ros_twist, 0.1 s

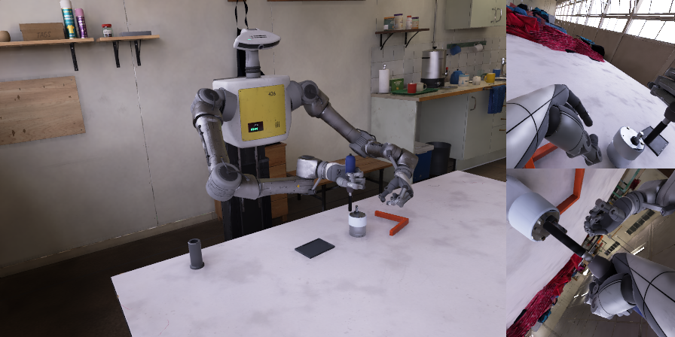R 627 79 963, 97 -23 -3, 22 97 -7, 0, tips 23 68 113, 22 43 71, 6 42 71, -9 35 69. L 594 226 859, -11 -81 -57, -99 13 0, 6, tips 17 -35 122, 18 -67 123, 7 -47 80, -11 -44 71. Base. Camera 1560 -777 1427, -86 42 -29, 46 88 -7

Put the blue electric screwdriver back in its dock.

right_twist: {linear: {x: 0.001, y: 0.001, z: 0.048}, angular: {x: 0.00, y: 0.00, z: 0.00}}
right_gripper: {position: 0.000}
right_thumb: {thumb_x: 0.000, thumb_y: 0.000, thumb_z: 0.014}
right_index: {index_x: 0.000, index_y: 0.000, index_z: 0.000}
right_middle: {middle_x: 0.000, middle_y: 0.000, middle_z: 0.000}
right_ring: {ring_x: -0.011, ring_y: -0.005, ring_z: -0.006}
left_twist: {linear: {x: 0.000, y: 0.000, z: 0.000}, angular: {x: 0.00, y: 0.00, z: 0.00}}
left_gripper: {position: 0.006}
left_thumb: {thumb_x: 0.000, thumb_y: 0.000, thumb_z: 0.000}
left_index: {index_x: 0.000, index_y: 0.000, index_z: 0.000}
left_middle: {middle_x: 0.000, middle_y: 0.000, middle_z: 0.000}
left_ring: {ring_x: 0.000, ring_y: 0.000, ring_z: 0.000}
cmd_vel: {linear: {x: 0.000, y: 0.000}, angular: {z: 0.00}}
